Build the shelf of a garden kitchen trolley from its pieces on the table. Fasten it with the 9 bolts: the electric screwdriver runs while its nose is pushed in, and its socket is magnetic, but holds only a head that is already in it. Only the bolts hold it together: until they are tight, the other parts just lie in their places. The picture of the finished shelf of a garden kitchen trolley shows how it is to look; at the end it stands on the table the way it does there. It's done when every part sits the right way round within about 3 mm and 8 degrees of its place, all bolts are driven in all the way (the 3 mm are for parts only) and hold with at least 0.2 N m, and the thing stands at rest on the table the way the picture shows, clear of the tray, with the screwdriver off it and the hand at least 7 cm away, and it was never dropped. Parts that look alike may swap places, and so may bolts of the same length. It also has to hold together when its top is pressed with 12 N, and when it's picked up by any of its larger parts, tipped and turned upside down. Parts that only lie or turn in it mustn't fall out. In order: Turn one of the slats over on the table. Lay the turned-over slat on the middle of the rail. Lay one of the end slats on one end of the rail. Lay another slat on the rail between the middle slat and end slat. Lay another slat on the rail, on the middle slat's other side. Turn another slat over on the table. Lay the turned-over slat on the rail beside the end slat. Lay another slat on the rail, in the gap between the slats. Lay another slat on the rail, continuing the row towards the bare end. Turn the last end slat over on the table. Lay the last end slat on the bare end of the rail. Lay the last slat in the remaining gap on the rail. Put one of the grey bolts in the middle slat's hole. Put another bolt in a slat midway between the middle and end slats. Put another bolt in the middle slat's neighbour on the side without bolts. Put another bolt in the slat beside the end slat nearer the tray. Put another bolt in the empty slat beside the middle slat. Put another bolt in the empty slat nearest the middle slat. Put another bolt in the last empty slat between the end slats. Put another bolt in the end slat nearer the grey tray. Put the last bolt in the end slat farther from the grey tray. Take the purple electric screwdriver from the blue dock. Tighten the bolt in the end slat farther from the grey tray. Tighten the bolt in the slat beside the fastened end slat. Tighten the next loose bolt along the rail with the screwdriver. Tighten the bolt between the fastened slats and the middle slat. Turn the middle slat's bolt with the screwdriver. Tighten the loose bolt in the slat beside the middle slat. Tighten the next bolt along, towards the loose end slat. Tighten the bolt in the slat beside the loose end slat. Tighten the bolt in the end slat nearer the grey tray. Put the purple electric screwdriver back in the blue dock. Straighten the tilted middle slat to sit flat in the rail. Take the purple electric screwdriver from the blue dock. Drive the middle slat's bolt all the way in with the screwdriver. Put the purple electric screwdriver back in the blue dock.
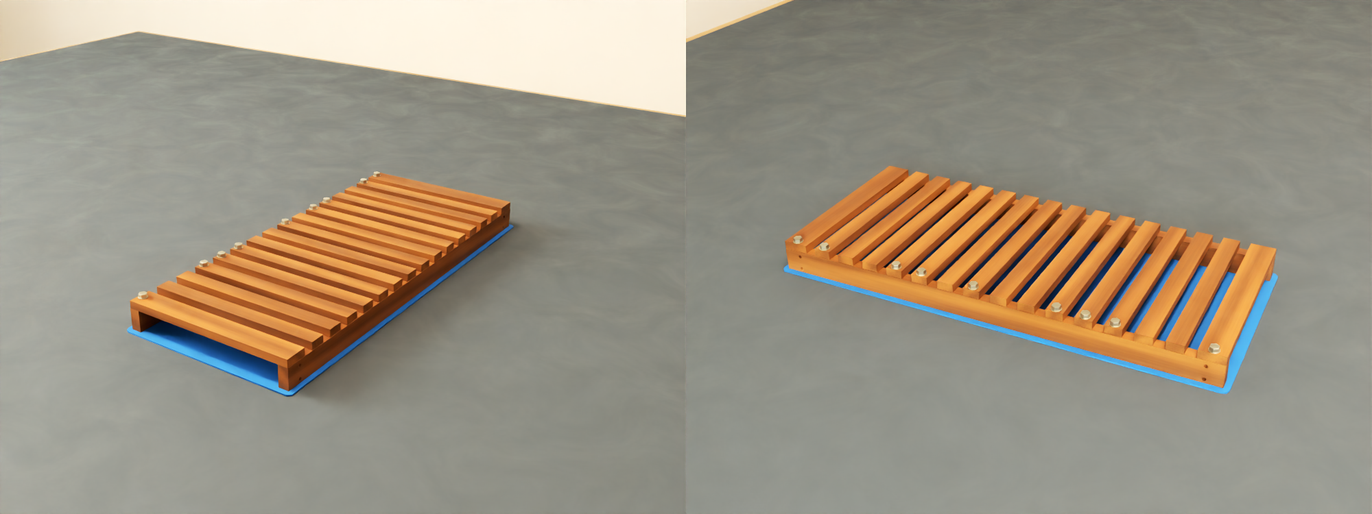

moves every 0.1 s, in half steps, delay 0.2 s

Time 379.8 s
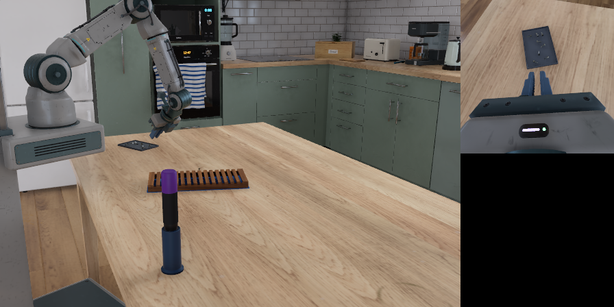C515 R422614726445566551568499573011e420494689

R478524529509494511500
R489518514
R497510503501498501500
hold
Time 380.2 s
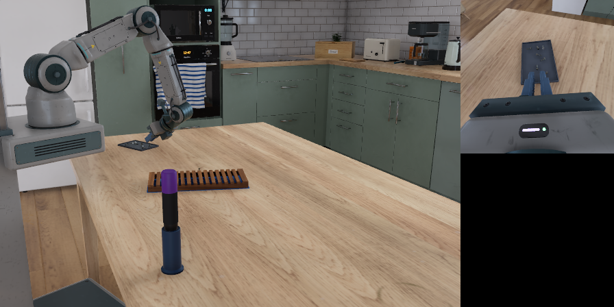C515 R418619733438558552564500577011e424503692

R500502500
R500502500
hold
hold
